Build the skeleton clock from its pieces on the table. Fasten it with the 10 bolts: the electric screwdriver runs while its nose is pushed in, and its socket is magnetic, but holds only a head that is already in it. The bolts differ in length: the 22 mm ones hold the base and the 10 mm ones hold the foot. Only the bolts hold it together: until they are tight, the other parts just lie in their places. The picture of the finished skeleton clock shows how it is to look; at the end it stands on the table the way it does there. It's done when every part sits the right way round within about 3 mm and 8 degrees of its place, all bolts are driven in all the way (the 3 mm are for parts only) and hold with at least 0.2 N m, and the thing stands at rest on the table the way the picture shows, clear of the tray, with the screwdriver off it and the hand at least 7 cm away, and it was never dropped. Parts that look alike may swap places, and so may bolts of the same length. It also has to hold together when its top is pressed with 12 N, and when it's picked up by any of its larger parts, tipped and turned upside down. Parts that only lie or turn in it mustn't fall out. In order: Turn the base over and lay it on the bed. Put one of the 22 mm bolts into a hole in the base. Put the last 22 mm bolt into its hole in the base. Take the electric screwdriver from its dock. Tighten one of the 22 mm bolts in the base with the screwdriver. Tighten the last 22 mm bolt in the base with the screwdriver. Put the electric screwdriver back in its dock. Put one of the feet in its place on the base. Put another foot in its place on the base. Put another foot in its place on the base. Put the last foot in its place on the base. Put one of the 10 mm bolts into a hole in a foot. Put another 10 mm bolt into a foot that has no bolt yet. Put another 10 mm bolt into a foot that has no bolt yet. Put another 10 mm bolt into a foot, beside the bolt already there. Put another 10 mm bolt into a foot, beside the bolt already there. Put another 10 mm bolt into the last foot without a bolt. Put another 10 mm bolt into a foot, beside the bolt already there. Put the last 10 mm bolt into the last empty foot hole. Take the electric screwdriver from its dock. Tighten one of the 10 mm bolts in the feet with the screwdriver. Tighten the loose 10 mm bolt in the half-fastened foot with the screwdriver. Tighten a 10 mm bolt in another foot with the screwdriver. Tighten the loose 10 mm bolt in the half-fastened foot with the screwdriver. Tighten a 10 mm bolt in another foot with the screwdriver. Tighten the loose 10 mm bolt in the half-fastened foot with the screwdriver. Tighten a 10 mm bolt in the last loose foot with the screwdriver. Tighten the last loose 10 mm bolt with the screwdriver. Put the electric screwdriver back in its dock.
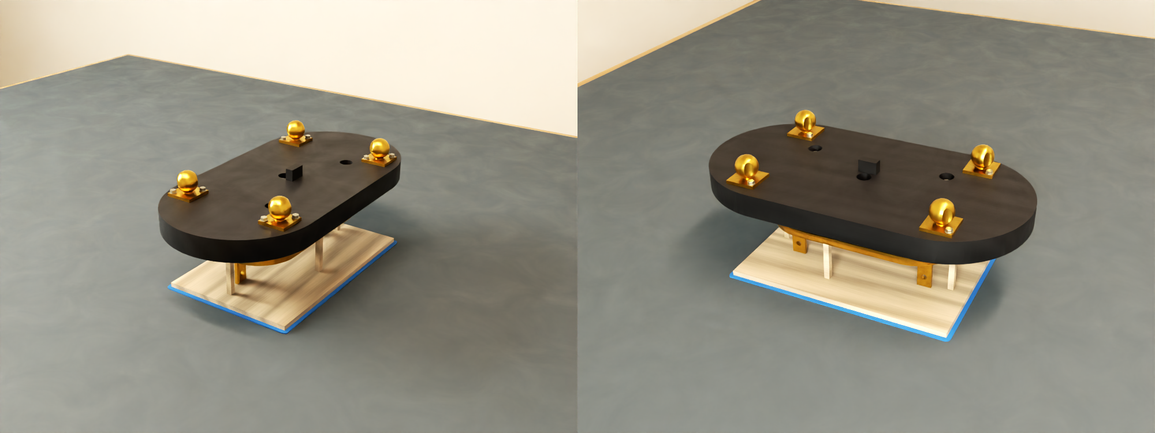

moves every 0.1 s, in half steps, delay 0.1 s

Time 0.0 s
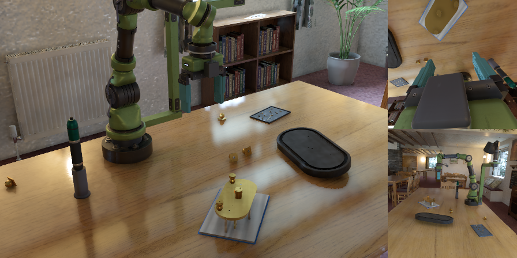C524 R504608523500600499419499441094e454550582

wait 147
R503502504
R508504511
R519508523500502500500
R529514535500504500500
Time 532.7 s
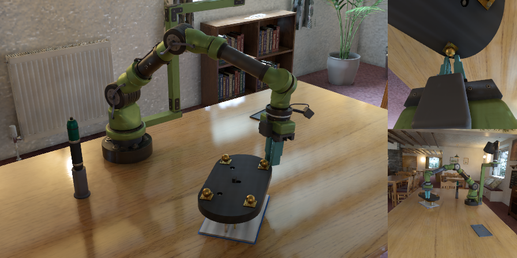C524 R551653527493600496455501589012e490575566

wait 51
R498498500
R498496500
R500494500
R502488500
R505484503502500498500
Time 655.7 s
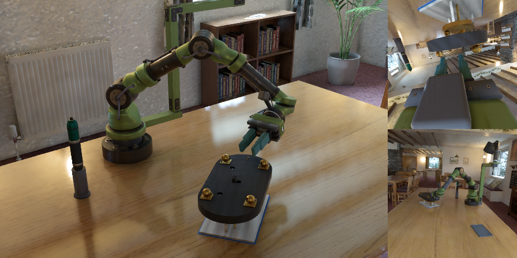C524 R534647535442530425579500439030e505584585

R500506500500496502500
R500510500500492500500
R500514500500490498500
R502514500
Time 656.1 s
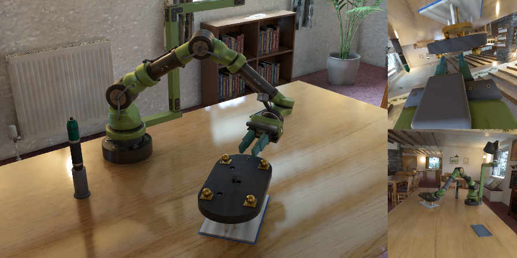C524 R534648535445530422582500442030e505584585

R502510500500498500500
R500508500
R500506502
hold
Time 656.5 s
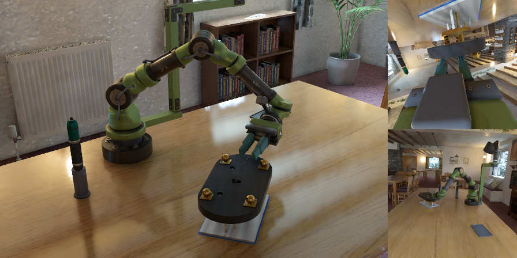C524 R535650535446530421583500444030e505584584

hold
R500500500500498500470
hold
hold
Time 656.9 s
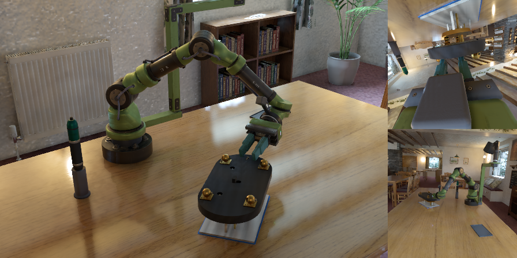C524 R535651535447530421583500444030e505584584

hold
hold
hold
hold
hold
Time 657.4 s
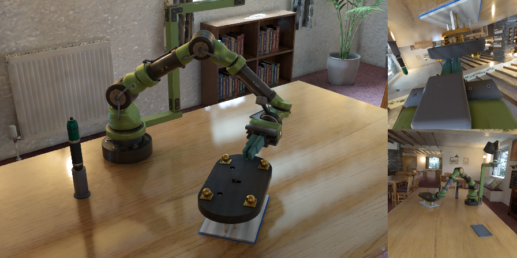C524 R535651535447530421583500444006e505584584

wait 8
R500498500
R500494498
R497488493502502498500
R497482484507504495500
R497476472514506489500e473474466
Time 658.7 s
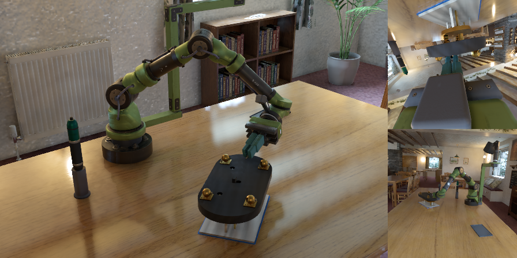C524 R534649534447532422583500444006e504583584

R494472456521510482500
R491472441530512474500
R489476431535514469500
R486480425536516465500
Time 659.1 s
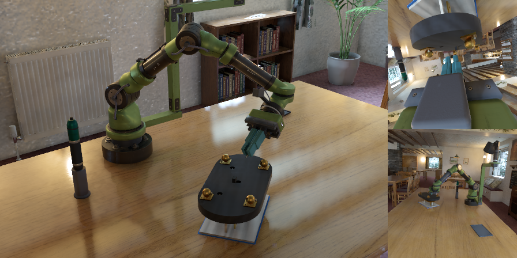C524 R533643523448553434578498437006e497577575

R487484421537516460500
R488490417537516458500
R488494415537518458500
R488502417534518457500
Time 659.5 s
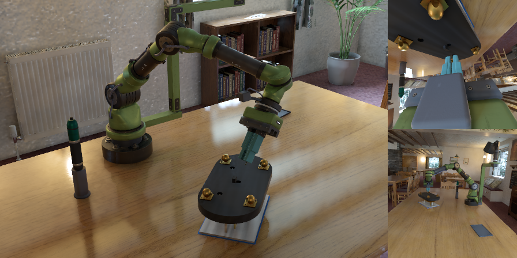C524 R530640506461583459568496427006e485573561

R488508419532516455500
R489514423530516456500
R490516427529516458500
R490520435523514463500
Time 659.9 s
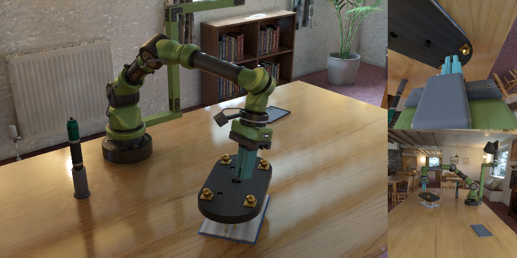C524 R527642488488598486556495417006e475578547

R492524447517510470500
R495524462512508477500
R495524476508506486500
R498520488503502493500
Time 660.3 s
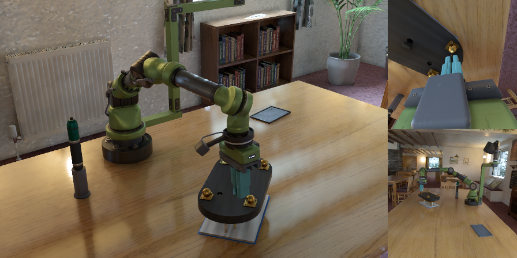C524 R525647478508600499549495413006e469588537

R499516496
R500510500
R500506500
hold
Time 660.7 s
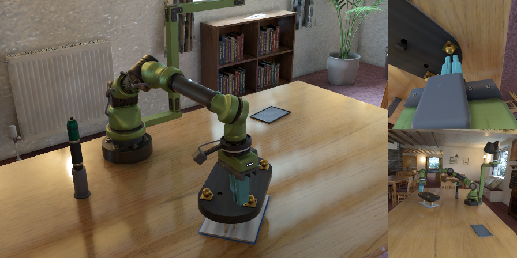C524 R525650477510600499548495413006e468589535

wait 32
R500502500
hold
R500504500
R500506502502500500500
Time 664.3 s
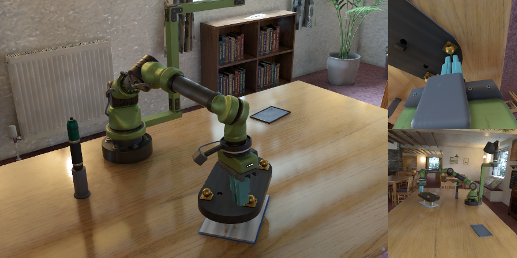C524 R525650477510600499548495413006e468589535

R502506502
R502506502
R500506502
R500504500
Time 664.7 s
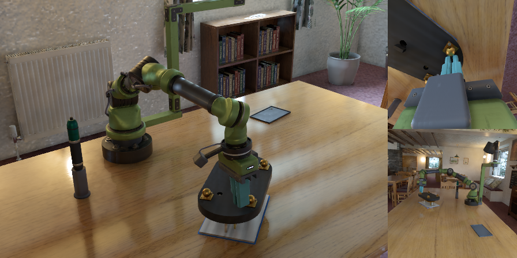C524 R525652477510600500548495413006e469590535

hold
hold
hold
hold
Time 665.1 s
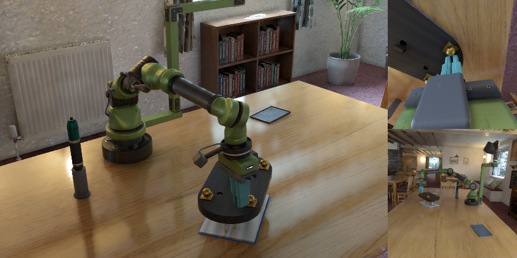C524 R525652477510600500548495413006e468590535

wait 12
R498502502
R498498502
hold
hold
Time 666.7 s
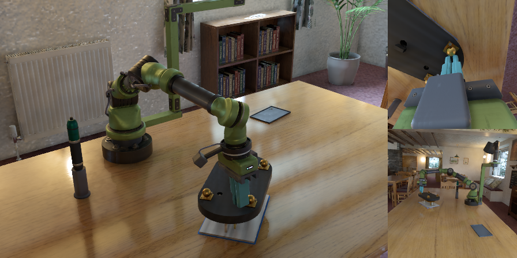C524 R525652477510600500548495413006e468590535

hold
R500504500
hold
R500504500e493504495
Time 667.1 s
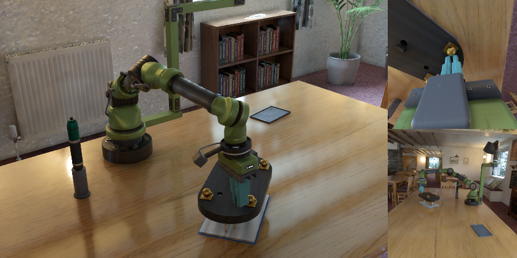C524 R525652477510600500548495413006e468590535

hold
hold
R500500500
hold
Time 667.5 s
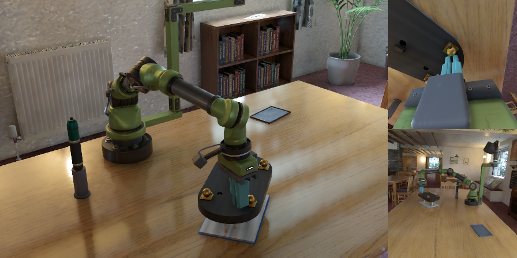C524 R525652477510600500548495413006e467590534

hold
hold
hold
R500502500
R500504498
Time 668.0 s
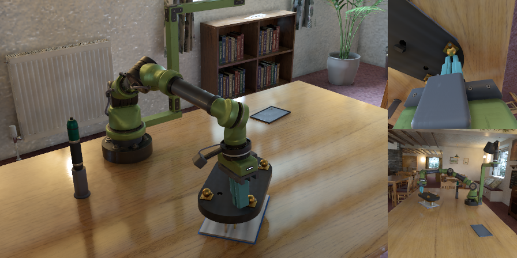C524 R525652477510600500548495413006e467590534

R500504498
hold
hold
hold
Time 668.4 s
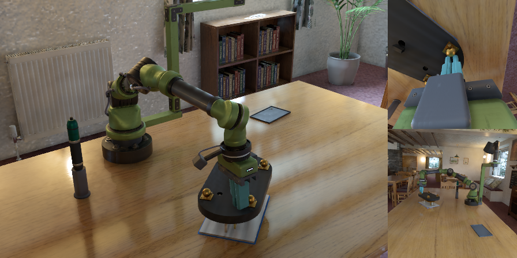C524 R525653477510600500548495413006e467591534

hold
hold
R500500500500500500514
R500500500500500500506
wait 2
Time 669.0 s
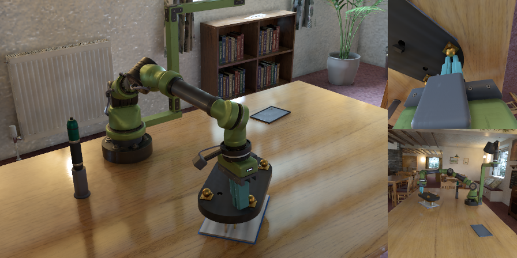C524 R525653477510600500548495413010e467591534

hold
hold
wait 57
R500496500
R500492498
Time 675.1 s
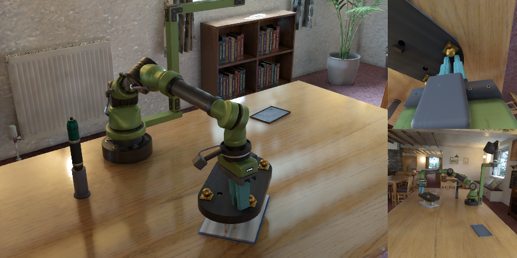C524 R525653477510600500548495413012e467591534

R500488498
R500484502
R503476514
R505470527502500498518
